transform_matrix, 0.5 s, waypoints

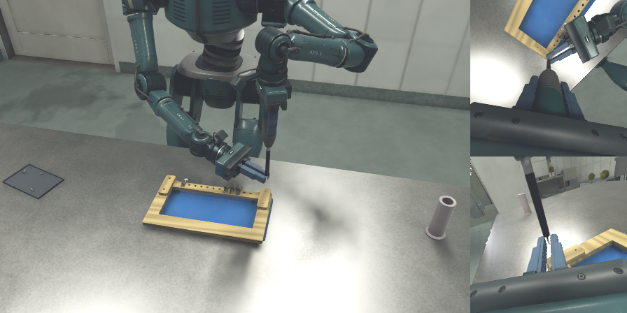R 468 260 80, 35 93 -12, 94 -35 1, 8. L 472 269 245, 0 0 -100, -91 -40 0, 35. Base. Camera 1361 393 832, -77 -18 -61, -23 97 0
right matrix: 0.039 0.937 0.347 0.468 0.118 -0.349 0.929 0.260 0.992 0.005 -0.125 0.080; gripper: 0.008
left matrix: 0.404 -0.915 -0.003 0.472 -0.915 -0.404 0.004 0.269 -0.005 0.001 -1.000 0.245; gripper: 0.035
base: 0.000 0.000 0.000

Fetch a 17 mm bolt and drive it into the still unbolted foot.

right matrix: 0.048 0.936 0.349 0.464 0.119 -0.352 0.928 0.249 0.992 -0.003 -0.128 0.080; gripper: 0.044
left matrix: 0.404 -0.915 -0.003 0.472 -0.915 -0.404 0.003 0.269 -0.004 0.002 -1.000 0.249; gripper: 0.001
